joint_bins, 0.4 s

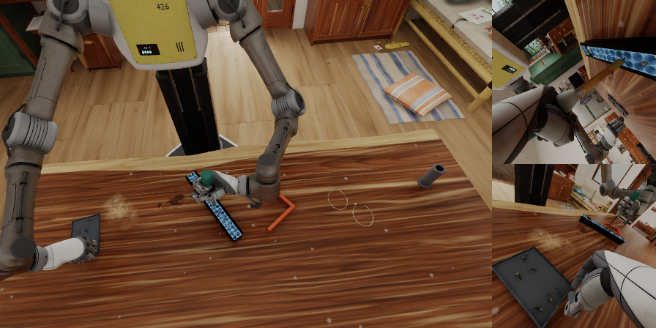R joints 54 31 -37 43 84 -96 -101, 676 -311 34, -5 -11 -99, -41 91 -8, 0, tips 18 40 123, 19 62 124, 7 47 80, -11 43 71. L joints 26 32 -20 92 122 -73 -165, 594 60 178, 48 -88 -3, 88 48 3, 0, tips 22 -63 116, 21 -40 74, 6 -39 73, -10 -36 67. Torso joints 766. Base. Camera 954 203 869, -56 4 -83, 11 99 -2

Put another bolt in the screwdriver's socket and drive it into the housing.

128 128 128 128 128 128 128 0 128 128 128 128 128 128 128 128 128 128 128 128 129 127 128 126 128 128 127 0 128 128 128 128 128 128 128 128 128 128 128 128 128 128 128 128
